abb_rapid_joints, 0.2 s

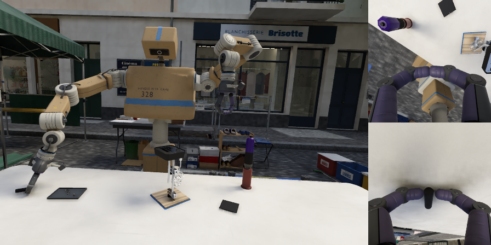R joints 68 34 -103 56 -55 -26 82, 477 -455 0, 21 -35 -91, 86 51 0, 16, tips 0 -17 129, 0 16 130. L joints 142 44 -130 114 -75 31 -79, 350 338 333, 0 0 -100, 63 -78 0, 0, tips 0 7 129, 0 -6 129. Torso joints 542. Base. Camera 1158 193 409, -99 -4 -14, -4 100 4
T_ROB_R: MoveAbsJ [68.2,34.1,-103.0,56.0,-55.0,-25.8,82.2], vmax, fine, tool0;
T_ROB_R: g_MoveTo 16.3;
T_ROB_R: Set_thumb [0.0,-17.2,129.3];
T_ROB_R: Set_index [0.0,15.7,129.9];
T_ROB_L: MoveAbsJ [141.7,44.0,-129.5,114.4,-75.3,30.8,-78.9], vmax, fine, tool0;
T_ROB_L: g_MoveTo 0.0;
T_ROB_L: Set_thumb [0.0,6.6,129.1];
T_ROB_L: Set_index [0.0,-5.6,129.4];
Set_torso [541.5];
Set_base [0.0,0.0,0.0];

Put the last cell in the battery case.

T_ROB_R: MoveAbsJ [67.9,33.9,-103.2,55.7,-54.8,-25.6,82.0], vmax, fine, tool0;
T_ROB_R: g_MoveTo 15.6;
T_ROB_R: Set_thumb [0.0,-19.4,130.4];
T_ROB_R: Set_index [0.0,12.4,130.8];
T_ROB_L: Set_thumb [0.0,3.0,127.1];
T_ROB_L: Set_index [0.0,-0.6,126.7];
Set_base [0.0,-0.1,0.0];
